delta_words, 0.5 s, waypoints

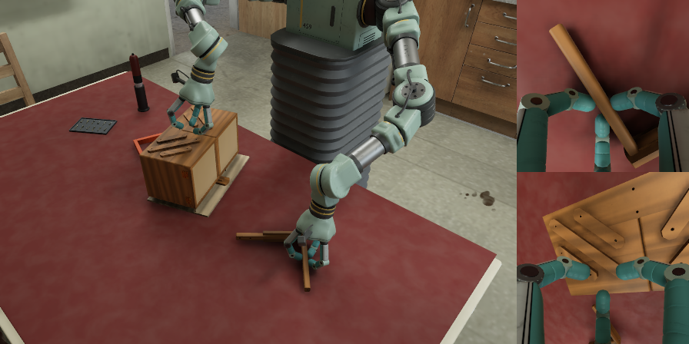R -198 619 1000, -30 95 -13, 88 33 35, 35, tips 0 -25 132, 22 13 133, -22 13 133. L 115 829 707, -19 97 -15, -98 -18 4, 20, tips 0 18 133, 15 -10 132, -15 -9 132. Base. Camera 835, 0 61 79, 100 1 0

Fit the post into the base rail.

R right 0t500500500i500500500m500500500 L right 0 close 20t500490494i490507494m510507493 B500500500
